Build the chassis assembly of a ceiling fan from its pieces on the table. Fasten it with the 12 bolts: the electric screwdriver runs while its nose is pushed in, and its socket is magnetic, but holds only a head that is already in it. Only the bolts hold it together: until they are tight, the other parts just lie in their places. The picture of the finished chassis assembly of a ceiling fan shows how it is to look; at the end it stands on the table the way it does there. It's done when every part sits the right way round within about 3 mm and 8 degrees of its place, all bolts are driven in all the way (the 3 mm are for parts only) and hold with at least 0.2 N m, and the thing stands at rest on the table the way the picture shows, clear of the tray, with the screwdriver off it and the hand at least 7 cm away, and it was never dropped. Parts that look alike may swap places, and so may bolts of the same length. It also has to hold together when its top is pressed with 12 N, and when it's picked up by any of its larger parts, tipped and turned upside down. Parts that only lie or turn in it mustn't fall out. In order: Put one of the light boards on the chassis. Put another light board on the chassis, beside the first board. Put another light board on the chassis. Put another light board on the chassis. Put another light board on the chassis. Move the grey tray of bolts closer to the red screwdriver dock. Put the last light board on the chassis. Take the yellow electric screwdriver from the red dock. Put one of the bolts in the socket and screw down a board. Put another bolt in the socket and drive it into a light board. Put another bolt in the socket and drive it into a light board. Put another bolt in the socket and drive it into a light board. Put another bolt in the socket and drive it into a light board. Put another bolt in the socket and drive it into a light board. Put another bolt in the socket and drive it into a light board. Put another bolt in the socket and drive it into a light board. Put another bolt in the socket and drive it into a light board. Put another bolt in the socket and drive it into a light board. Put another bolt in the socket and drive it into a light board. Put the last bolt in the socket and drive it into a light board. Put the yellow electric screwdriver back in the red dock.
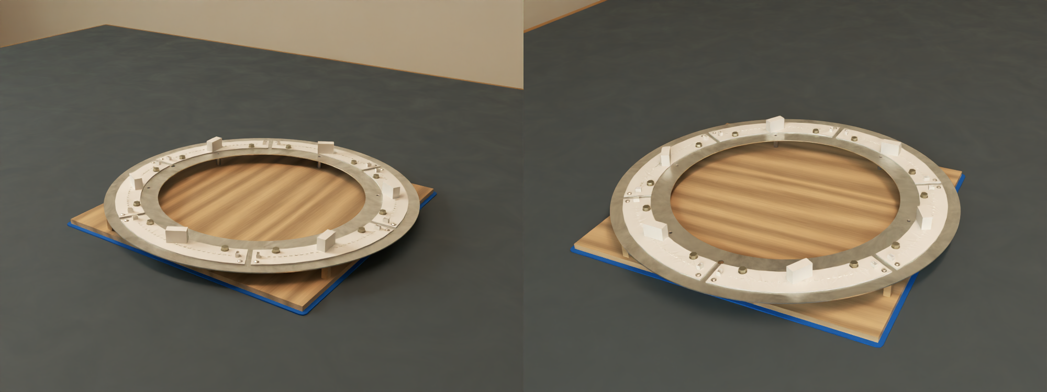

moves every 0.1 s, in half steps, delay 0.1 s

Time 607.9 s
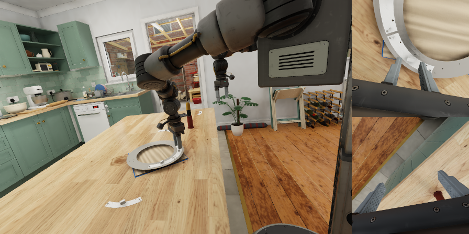C516 R567561528500600500433500426110e625479535 L485596450499600502463498593036e474499397

L500494500
hold
hold
hold
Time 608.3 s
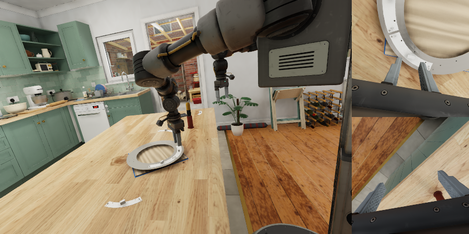C516 R567561528500600500433500426110e625479535 L485594450500600502463498593036e473497396

hold
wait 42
L492500492500494500500
L483500481500486500500
L472502463500474498500
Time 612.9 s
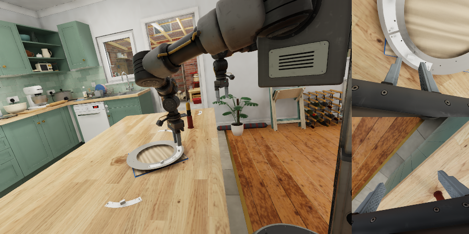C516 R567561528500600500433500426110e625479535 L484594450499600502462498592036e472497396

L460504442500460498500
L449504424500450500500
L443502416500446500500
L442502414500446498500
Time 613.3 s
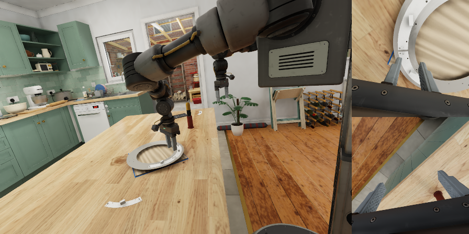C516 R567561528500600500433500426110e625479535 L476594438500600502438498578036e466499384

L441502418498446498500
L441502419498446498500e477496423
L443502422500444500500
L443504420500444500500
